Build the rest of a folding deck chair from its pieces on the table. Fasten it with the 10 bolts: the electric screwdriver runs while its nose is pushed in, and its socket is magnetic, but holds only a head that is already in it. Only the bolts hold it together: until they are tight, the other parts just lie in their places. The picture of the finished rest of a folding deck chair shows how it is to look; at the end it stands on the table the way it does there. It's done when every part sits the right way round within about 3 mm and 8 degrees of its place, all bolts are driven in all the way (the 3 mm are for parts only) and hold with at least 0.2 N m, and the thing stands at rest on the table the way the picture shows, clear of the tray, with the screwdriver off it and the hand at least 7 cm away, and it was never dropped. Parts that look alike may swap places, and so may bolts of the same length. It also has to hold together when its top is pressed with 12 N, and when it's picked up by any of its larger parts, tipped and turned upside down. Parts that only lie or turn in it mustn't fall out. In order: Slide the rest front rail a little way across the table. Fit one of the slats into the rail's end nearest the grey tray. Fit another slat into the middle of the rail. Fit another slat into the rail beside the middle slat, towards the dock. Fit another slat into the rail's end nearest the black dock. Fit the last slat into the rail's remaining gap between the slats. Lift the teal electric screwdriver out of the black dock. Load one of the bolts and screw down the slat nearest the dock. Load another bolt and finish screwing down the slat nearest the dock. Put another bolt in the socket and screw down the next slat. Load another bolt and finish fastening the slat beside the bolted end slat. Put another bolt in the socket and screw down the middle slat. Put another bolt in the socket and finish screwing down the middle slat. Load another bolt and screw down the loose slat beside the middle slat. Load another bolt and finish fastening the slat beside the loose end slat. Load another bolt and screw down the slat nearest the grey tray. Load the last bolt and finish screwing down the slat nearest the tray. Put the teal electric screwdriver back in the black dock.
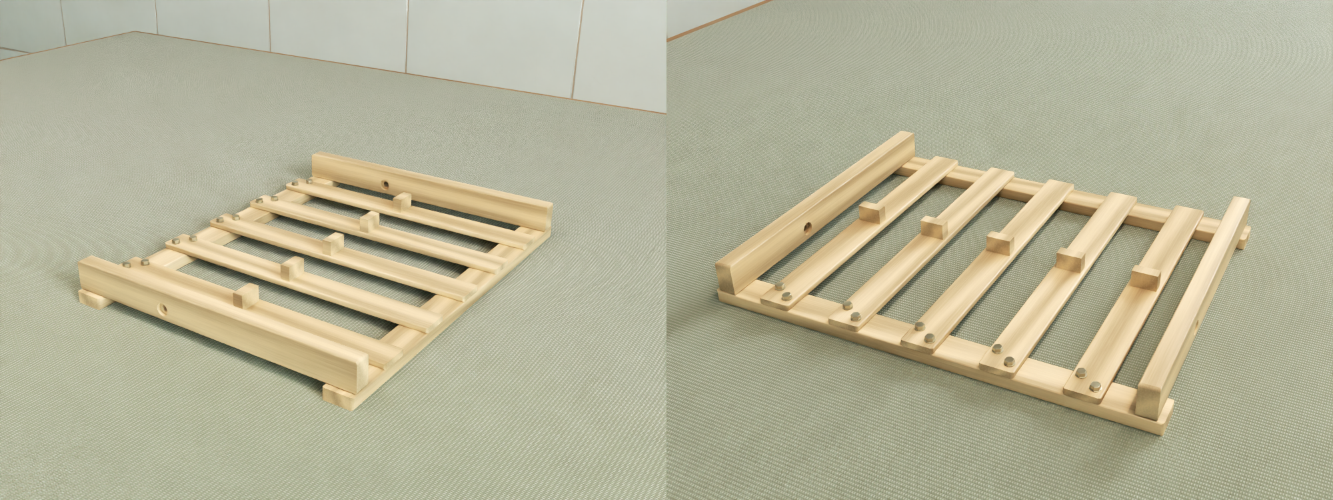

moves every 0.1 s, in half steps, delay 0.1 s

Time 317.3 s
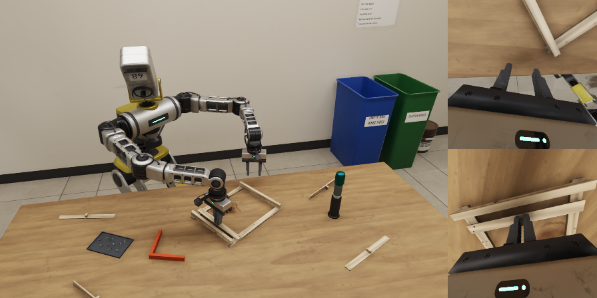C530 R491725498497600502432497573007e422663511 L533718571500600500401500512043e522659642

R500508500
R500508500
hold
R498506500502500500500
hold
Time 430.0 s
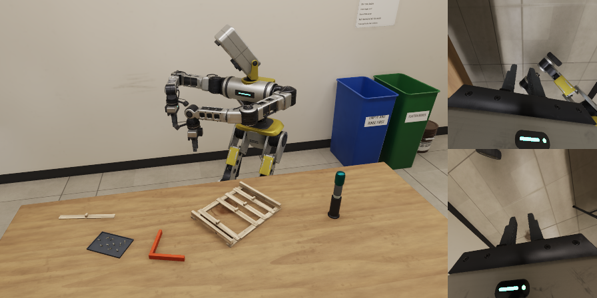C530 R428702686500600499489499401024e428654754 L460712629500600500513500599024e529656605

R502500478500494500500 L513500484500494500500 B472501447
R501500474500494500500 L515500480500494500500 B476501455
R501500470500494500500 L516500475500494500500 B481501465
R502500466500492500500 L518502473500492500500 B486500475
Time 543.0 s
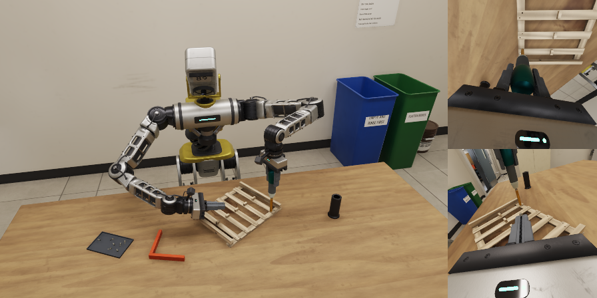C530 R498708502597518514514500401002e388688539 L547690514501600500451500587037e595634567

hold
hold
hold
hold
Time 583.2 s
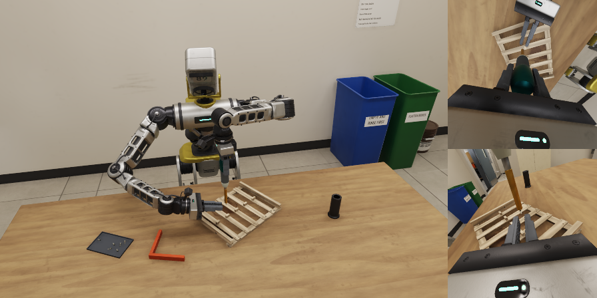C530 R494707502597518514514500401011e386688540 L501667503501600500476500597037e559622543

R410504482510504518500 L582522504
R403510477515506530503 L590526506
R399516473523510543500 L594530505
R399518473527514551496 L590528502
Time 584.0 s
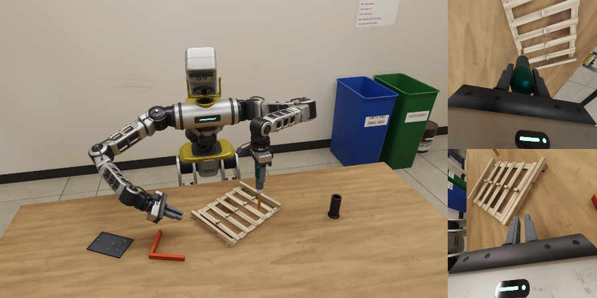C530 R453712492578562511491528405010e369667544 L534678505501600500476500597037e584630556

R391514475519530555500e490458502 L508530500
R391514475515530554500 L502524500
R391516475511532552500 L500514502
R391516475509536552500
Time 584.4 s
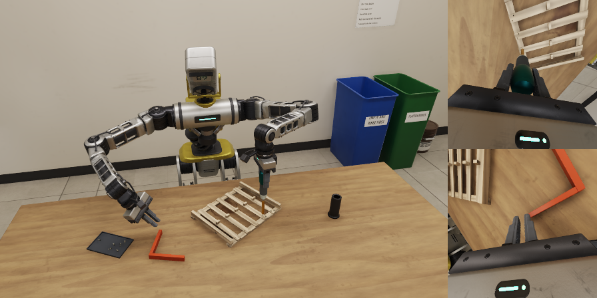C530 R432715487554584507462532413010e366658545 L537684505501600500476500597037e586633557

R391514473505538552500
R391512473503536548503
R397510475499528540500
R409512478497520530496
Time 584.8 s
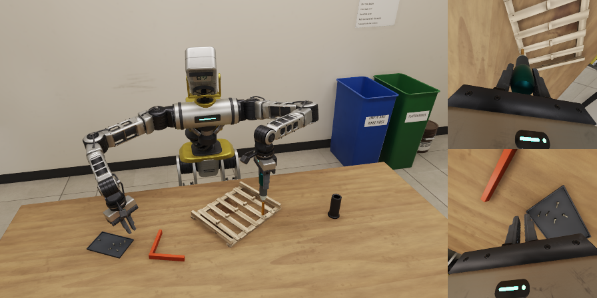C530 R405718481515599502428512432013e366655545 L537685505501600500476500597037e586633557

R432520484498512518500
R458528491500506510500
R482530496500502504500
R496528498
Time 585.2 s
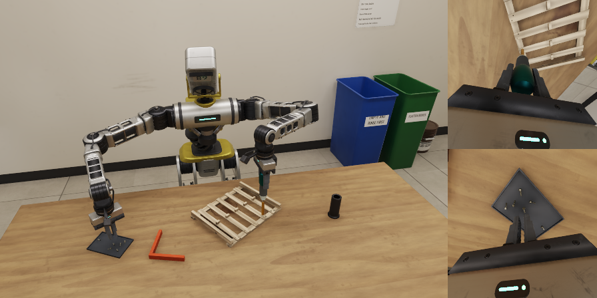C530 R389722478500600500420500440008e366655545 L537685505501600500476500597037e586633557

R500518500
hold
hold
hold
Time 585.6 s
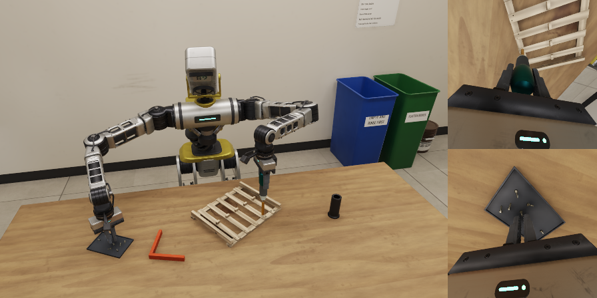C530 R389726477499600500420499440008e367657544 L537685505501600500476500597037e586633557

hold
hold
hold
hold
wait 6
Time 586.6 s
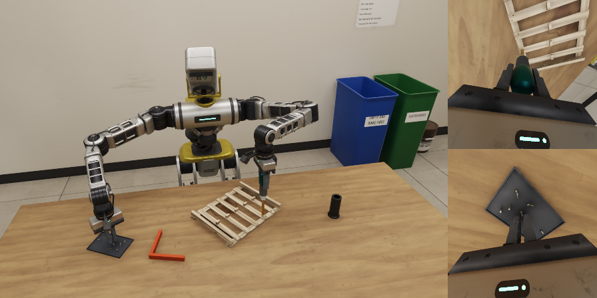C530 R389726477499600500420500440008e367657545 L537685505501600500476500597037e586633557

hold
hold
hold
hold
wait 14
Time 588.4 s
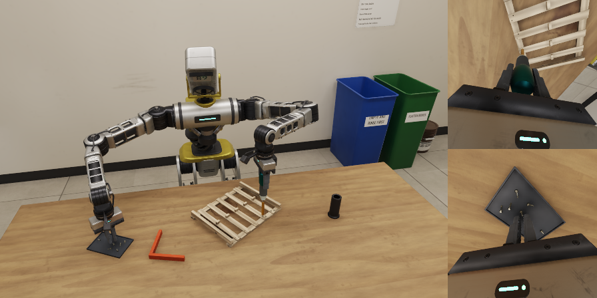C530 R389726477499600500420500440008e367657544 L537685505501600500476500597037e586633557

hold
hold
hold
hold
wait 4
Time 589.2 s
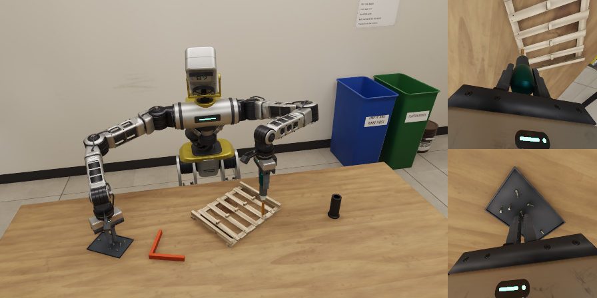C530 R389726477499600500420500440008e367657544 L537685505501600500476500597037e586633557

hold
L500500500
hold
L500502500
L500502500
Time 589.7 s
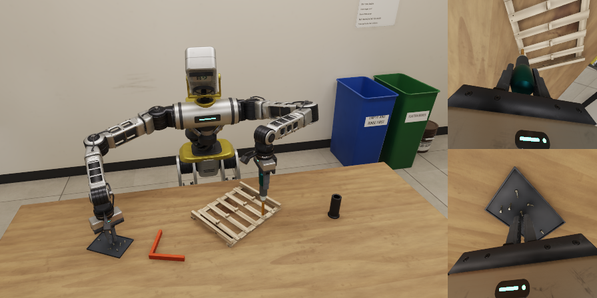C530 R389726477499600500420500440008e367657544 L537686505501600500476500597037e586634557

L500504500
L500504500
hold
hold
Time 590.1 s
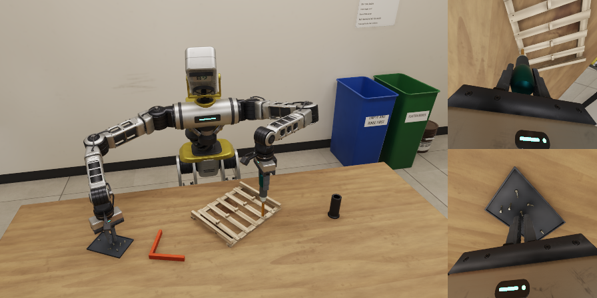C530 R389726477499600500420500440008e367657544 L537687505501600500476500597037e586634557

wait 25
R500504500 L500500500
R500512500 L500504500
R500516500 L500510500
R500512498 L500512500
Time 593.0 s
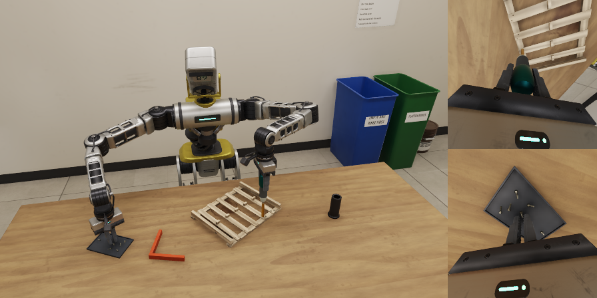C530 R389728477499600500420500440008e367657544 L537688505501600500476500597037e586634557

R500506498500500500503 L500512500
R500502500500500500503 L500512500
R500500500500500500496 L500512500
hold
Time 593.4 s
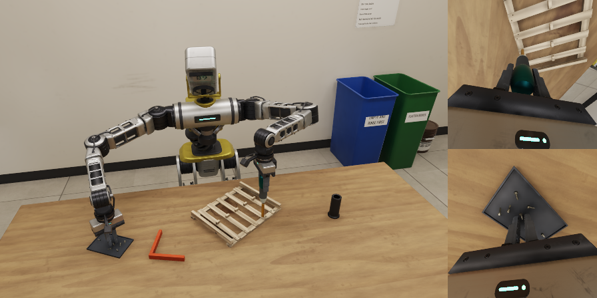C530 R389729477500600500420500440011e367658544 L537689505501600500476500597037e587635556

R500500498500500500495
hold
hold
hold
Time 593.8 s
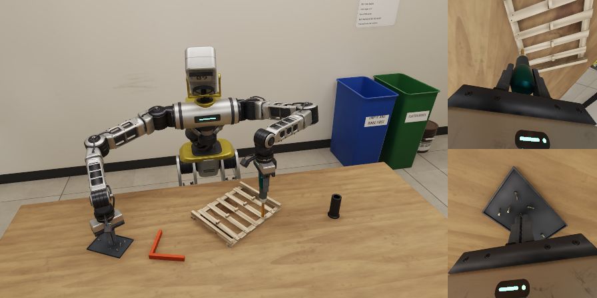C530 R389729477500600500420500440002e367658544 L537689505501600500476500597037e586635556

hold
hold
L500510500
hold
